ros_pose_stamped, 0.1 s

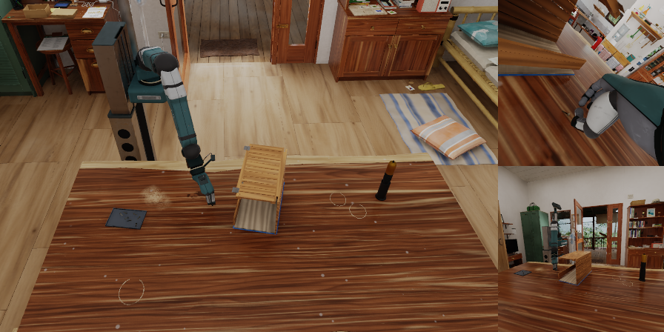R 377 -581 30, 12 -10 -99, 38 -92 13, 0, tips 18 36 107, 19 58 108, 6 43 74. Base. Camera 535 -1672 1282, 0 73 -69, 100 0 1
pose: {position: {x: 0.3768, y: -0.5805, z: 0.0300}, orientation: {x: 0.978, y: 0.197, z: 0.047, w: 0.059}}
gripper: {position: 0.0000}
thumb: {thumb_x: 0.0175, thumb_y: 0.0360, thumb_z: 0.1068}
index: {index_x: 0.0186, index_y: 0.0577, index_z: 0.1078}
middle: {middle_x: 0.0062, middle_y: 0.0431, middle_z: 0.0737}
base: {forward: 0.0000, left: 0.0000, turn_left: 0.000}

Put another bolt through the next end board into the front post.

pose: {position: {x: 0.3788, y: -0.5795, z: 0.0274}, orientation: {x: 0.977, y: 0.199, z: 0.047, w: 0.058}}
thumb: {thumb_x: 0.0173, thumb_y: 0.0354, thumb_z: 0.1067}
index: {index_x: 0.0186, index_y: 0.0578, index_z: 0.1078}
middle: {middle_x: 0.0062, middle_y: 0.0431, middle_z: 0.0738}
base: {forward: 0.0002, left: 0.0000, turn_left: 0.000}
